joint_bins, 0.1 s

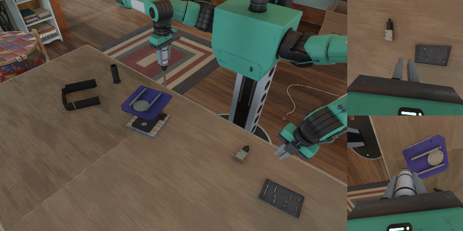R joints 114 51 -90 123 -67 98 -17, 438 -204 316, 0 -1 -100, 100 0 0, 36. L joints -26 120 12 114 128 -58 18, 480 378 188, -1 -31 -95, 5 95 -31, 11. Torso joints 562. Base. Camera 1095 444 883, -52 -48 -70, -66 75 -2

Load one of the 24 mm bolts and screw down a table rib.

128 128 128 128 128 128 128 61 120 136 125 122 123 135 136 26 128 128 128 128
